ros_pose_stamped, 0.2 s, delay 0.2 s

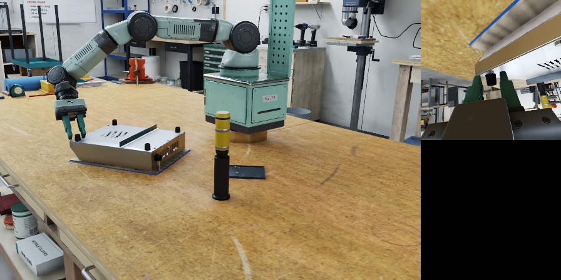R 613 -131 846, 13 71 -69, -99 17 0, 31. Camera 1094 1133 1217, -61 -74 -29, -78 63 1
pose: {position: {x: 0.6129, y: -0.1306, z: 0.8463}, orientation: {x: -0.592, y: 0.703, z: 0.254, w: 0.303}}
gripper: {position: 0.0306}

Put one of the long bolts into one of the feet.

pose: {position: {x: 0.6129, y: -0.1305, z: 0.8487}, orientation: {x: -0.592, y: 0.702, z: 0.254, w: 0.303}}
gripper: {position: 0.0246}
